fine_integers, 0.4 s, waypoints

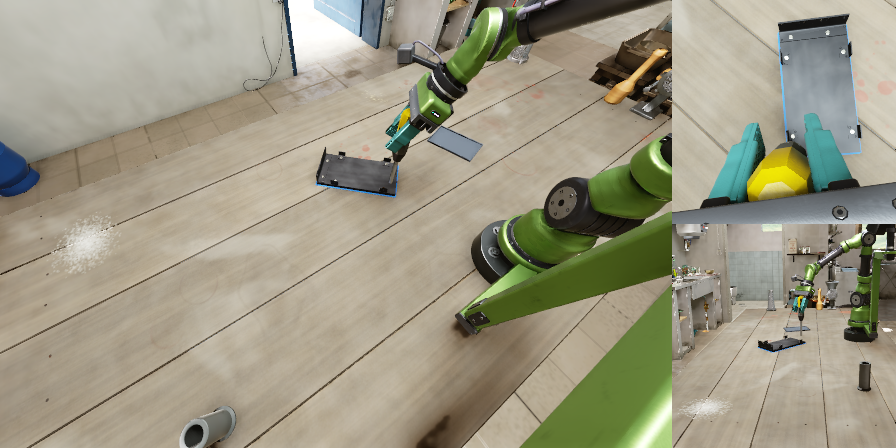R 327 124 183, 31 37 -88, 77 -64 0, 36. Camera 37 463 531, 43 -28 -85, -55 -84 0
32723,12351,18251,-25875,-12116,-6611,3573

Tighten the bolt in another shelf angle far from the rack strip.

33472,13316,16849,-25887,-12123,-6617,2619
